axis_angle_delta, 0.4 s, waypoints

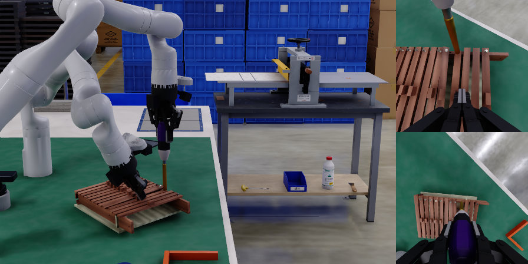R 522 -30 239, -1 0 -100, 67 -75 0, 34. L 452 -106 85, 34 40 -85, 66 -74 -9, 0. Camera 585 -1731 669, 2 97 -24, 100 -2 0

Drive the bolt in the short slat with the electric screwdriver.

right position: -0.2 0.1 0.1; rotation: -0.78 -0.62 0.00 1.1; gripper: 2.4
left position: 0.0 0.1 -0.2; rotation: 0.65 0.74 0.15 0.2; gripper: 0.0
